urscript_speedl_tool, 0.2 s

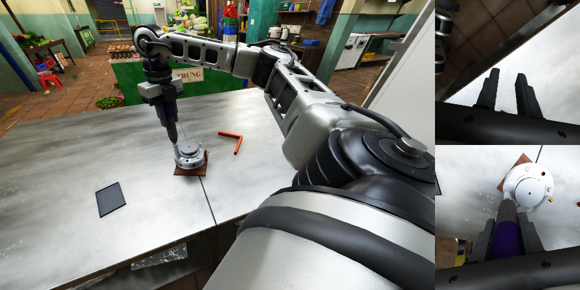R -152 257 429, 1 100 0, 65 0 76, 31. L -457 327 24, 0 100 0, -87 0 50, 24. Base. Head -50 40. Camera 499, 0 64 77, 100 0 0

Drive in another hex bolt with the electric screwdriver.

speedl(in_tool([0.000, 0.000, 0.007, 0.00, 0.00, 0.00]), a=5) # right
rq_move(205) # right
speedl(in_tool([0.000, 0.000, 0.000, 0.00, 0.00, 0.00]), a=5) # left
rq_move(200) # left
set_base([0.000, 0.000, 0.00])
set_head([0.00, 0.00])
